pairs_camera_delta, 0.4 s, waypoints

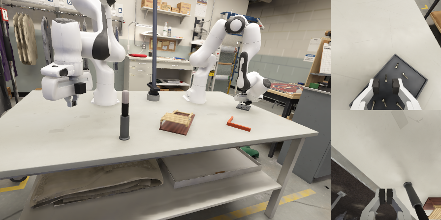R -349 -27 672, -10 94 34, 28 -30 91, 3. L 628 -67 1456, -20 41 89, 98 4 21, 22. Camera 406, 10 -94 -33

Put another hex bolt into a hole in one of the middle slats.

R: position x=+0 y=+0 z=+0 rotation rx=-0.4 ry=+0.0 rz=-0.4 grip=+4 | L: position x=-1 y=+11 z=+6 rotation rx=+0.0 ry=+0.2 rz=-0.2
